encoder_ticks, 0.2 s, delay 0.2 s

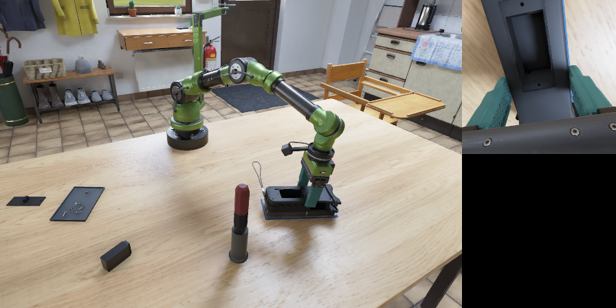R joints 26 60 -7 49 -24 90 -77, 494 -282 60, -9 -2 -100, -35 94 1, 73. Camera 453 -982 584, -22 83 -52, 96 28 3
2339,2729,1972,2604,1770,3073,1173,73

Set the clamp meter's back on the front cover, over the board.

2342,2729,1977,2607,1775,3067,1168,86
